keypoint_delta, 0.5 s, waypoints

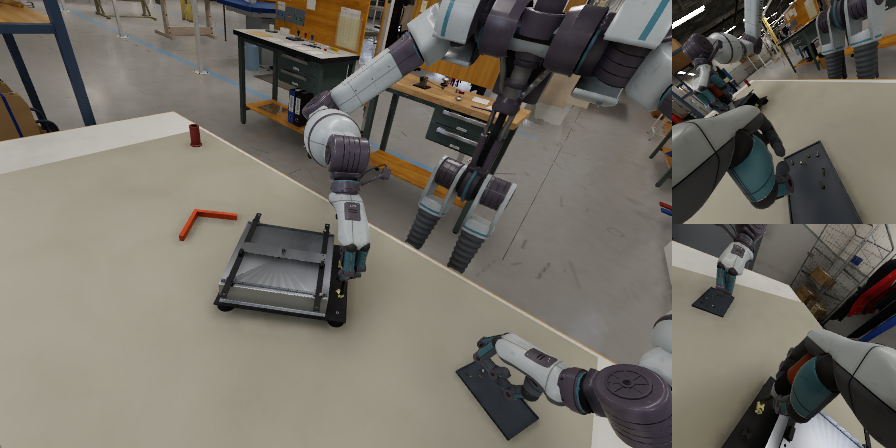R 104 515 521, 0 100 -1, 12 -1 -99, 22, tips 20 33 153, 33 77 154, 9 74 154. L 414 595 327, -9 99 13, 53 16 -83, 1, tips 24 -43 133, 27 -75 135, 8 -54 93. Base. Camera 652, 9 60 79, 99 -15 0

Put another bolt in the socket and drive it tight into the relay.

R500500500502501485498501515t505525493i498484494m500496498 L500500500503501496498500504t500500500i500500500m500500500 B500500500
